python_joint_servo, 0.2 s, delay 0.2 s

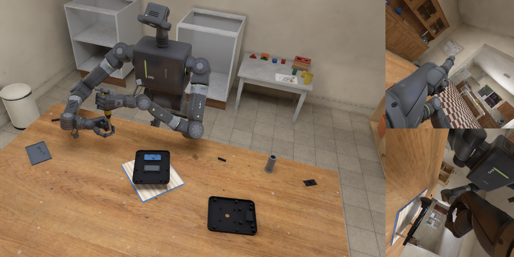R joints 38 41 -36 87 131 -86 -166, 434 -109 142, 32 93 -20, -94 33 0, 0, tips 17 40 106, 19 52 108, 7 45 63, -10 43 56, -22 42 51. L joints 45 9 -50 114 19 -29 108, 424 -175 369, -10 -99 10, -98 8 -19, 0, tips 66 -95 80, 21 -37 70, 5 -33 67, -11 -36 71, -29 -44 73. Torso joints 261. Base. Camera 1382 509 1126, -75 -17 -65, -28 96 7
right.servo_j([0.667, 0.710, -0.624, 1.510, 2.283, -1.496, -2.901])
right.gripper.move(0.000)
right.move_thumb(0.017, 0.040, 0.106)
right.move_index(0.019, 0.052, 0.108)
right.move_middle(0.007, 0.045, 0.063)
right.move_ring(-0.010, 0.043, 0.056)
right.move_little(-0.022, 0.042, 0.051)
left.servo_j([0.787, 0.151, -0.875, 1.997, 0.323, -0.514, 1.879])
left.gripper.move(0.000)
left.move_thumb(0.066, -0.095, 0.080)
left.move_index(0.021, -0.037, 0.070)
left.move_middle(0.005, -0.033, 0.067)
left.move_ring(-0.011, -0.036, 0.071)
left.move_little(-0.029, -0.044, 0.073)
torso.move(0.261)
base.move(0.000, 0.000, 0.000)

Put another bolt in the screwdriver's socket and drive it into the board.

right.servo_j([0.673, 0.720, -0.613, 1.540, 2.291, -1.490, -2.871])
right.move_thumb(0.021, 0.060, 0.093)
right.move_index(0.024, 0.032, 0.091)
left.servo_j([0.792, 0.153, -0.877, 1.999, 0.326, -0.521, 1.878])
left.move_thumb(0.065, -0.096, 0.080)
left.move_index(0.022, -0.038, 0.068)
left.move_middle(0.005, -0.035, 0.061)
left.move_ring(-0.011, -0.037, 0.067)
left.move_little(-0.029, -0.044, 0.071)
